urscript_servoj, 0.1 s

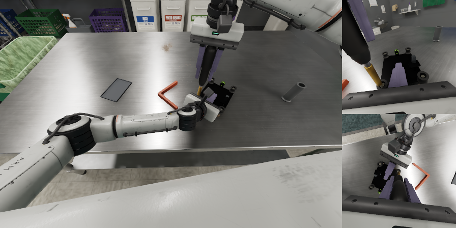R joints 94 39 -80 92 -86 102 -98, 491 -193 176, 0 1 -100, 47 88 1, 34. L joints 59 -3 -94 83 -2 -43 -108, 493 -269 44, 61 -68 -40, -75 -67 0, 0. Torso joints 283. Camera 139 -11 480, 55 -9 -83, -17 -99 0
servoj([1.6453, 0.6816, -1.4043, 1.6127, -1.5008, 1.7729, -1.7079]) # right
rq_move(186) # right
servoj([1.0280, -0.0569, -1.6462, 1.4481, -0.0313, -0.7542, -1.8875]) # left
rq_move(255) # left
set_torso([0.283])

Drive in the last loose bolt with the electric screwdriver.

servoj([1.6443, 0.6803, -1.4069, 1.6092, -1.5011, 1.7755, -1.7099]) # right
rq_move(206) # right
servoj([1.0312, -0.0585, -1.6479, 1.4448, -0.0206, -0.7546, -1.8907]) # left
